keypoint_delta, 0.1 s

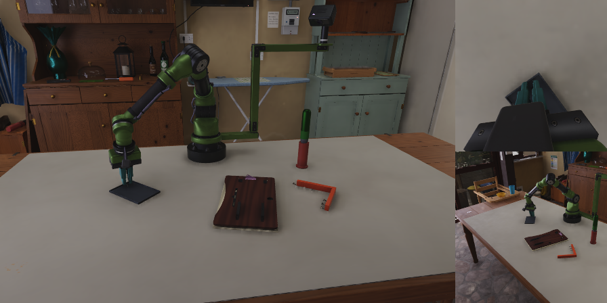R -356 480 970, -13 97 22, 87 0 50, 10. Camera 507, 0 36 93, 100 0 0

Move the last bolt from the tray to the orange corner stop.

R500506500500499499500499499
